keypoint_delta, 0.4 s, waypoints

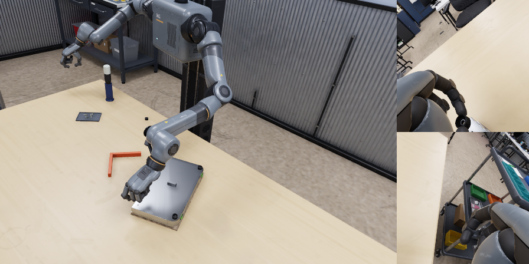R -660 714 1572, 0 100 0, -91 0 -42, 15, tips 17 25 107, 26 68 109, 6 43 75, -13 41 67. L -140 779 688, -3 100 0, 68 2 73, 5, tips 17 -32 107, 25 -61 108, 6 -45 65, -13 -42 58. Base. Camera 848, 5 57 82, 100 -9 0

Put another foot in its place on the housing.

R500500500504500503496500499t500500500i500500500m500500500r500500500 L500503498498499495504500502t501497499i500503499m500500500r500500501 B500500500
